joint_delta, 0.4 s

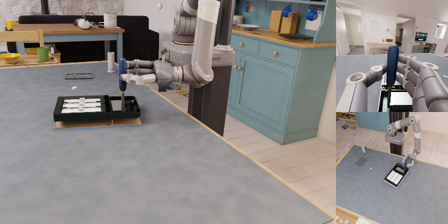R joints -77 48 -8 118 -123 99 -135, 484 350 184, 97 -25 -2, -25 -97 2, 21, tips 0 -23 175, 30 22 177, 0 21 177, -30 20 178. Torso joints 705. Base. Camera 809 1403 490, -40 -84 -37, -91 41 5

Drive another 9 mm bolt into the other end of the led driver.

R501504501498501498499485t500518492i500491497m500490496r500489496 B500500500
